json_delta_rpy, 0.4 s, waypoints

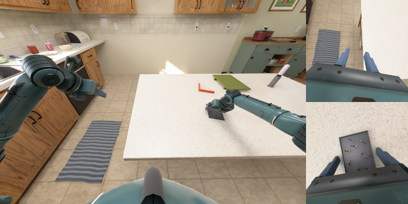R 648 -446 23, 48 -13 -87, -26 -97 0, 110. L 491 246 262, 64 -11 -76, -17 -98 0, 45. Base. Head 0 39. Camera 115 0 521, 78 0 -63, 0 -100 0

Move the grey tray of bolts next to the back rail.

{"right": {"position": {"x": 0.7, "y": 0.1, "z": -8.0}, "rotation": {"roll": 0.0, "pitch": -0.5, "yaw": 0.5}}, "left": {"position": {"x": -0.2, "y": -0.2, "z": 0.2}}, "base": {"forward": -0.1, "left": 0.2, "turn_left": 0.0}, "head": {"pan": -0.1, "tilt": 0.0}}
